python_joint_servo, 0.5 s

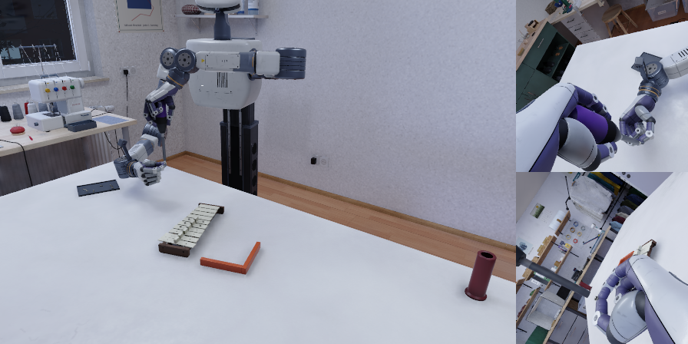R joints 12 14 -19 80 119 -58 -3, 499 -8 144, -34 93 17, 94 34 0, 0, tips 18 40 106, 19 52 108, 7 45 63, -10 43 56, -22 42 51. L joints 98 32 -92 108 85 -55 20, 500 -17 301, 0 1 -100, -49 87 1, 27, tips 15 -23 124, 24 -65 125, 6 -65 125, -10 -44 56, -22 -42 51. Torso joints 713. Base. Camera 1510 714 617, -87 -33 -38, -36 93 1
right.servo_j([0.210, 0.250, -0.338, 1.391, 2.070, -1.009, -0.044])
right.gripper.move(0.000)
right.move_thumb(0.018, 0.040, 0.106)
right.move_index(0.019, 0.052, 0.108)
right.move_middle(0.007, 0.045, 0.063)
right.move_ring(-0.010, 0.043, 0.056)
right.move_little(-0.022, 0.042, 0.051)
left.servo_j([1.713, 0.551, -1.606, 1.893, 1.484, -0.965, 0.346])
left.gripper.move(0.027)
left.move_thumb(0.015, -0.023, 0.124)
left.move_index(0.024, -0.065, 0.125)
left.move_middle(0.006, -0.065, 0.125)
left.move_ring(-0.010, -0.044, 0.056)
left.move_little(-0.022, -0.042, 0.051)
torso.move(0.713)
base.move(0.000, 0.000, 0.000)

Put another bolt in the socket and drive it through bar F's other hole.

right.servo_j([0.211, 0.255, -0.346, 1.394, 2.078, -1.002, -0.046])
right.move_thumb(0.021, 0.058, 0.094)
right.move_index(0.023, 0.035, 0.095)
right.move_middle(0.007, 0.045, 0.062)
right.move_ring(-0.010, 0.043, 0.055)
right.move_little(-0.021, 0.041, 0.051)
left.servo_j([1.705, 0.550, -1.613, 1.897, 1.468, -0.956, 0.353])
left.gripper.move(0.012)
left.move_thumb(0.017, -0.058, 0.111)
left.move_index(0.022, -0.049, 0.119)
left.move_middle(0.005, -0.051, 0.119)
left.move_little(-0.021, -0.042, 0.051)
